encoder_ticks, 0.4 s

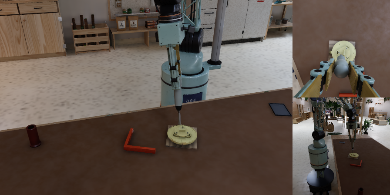R joints 36 9 128 14 41 -106, 474 -261 261, 13 10 -99, 85 -52 6, 36. Torso joints 8. Base. Camera 1366 -654 736, -83 25 -49, 29 96 0
2461,2150,3510,2204,2511,847,36,8,0,0,2048

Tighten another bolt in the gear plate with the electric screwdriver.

2366,2165,3491,2088,2528,1023,24,8,0,0,2048
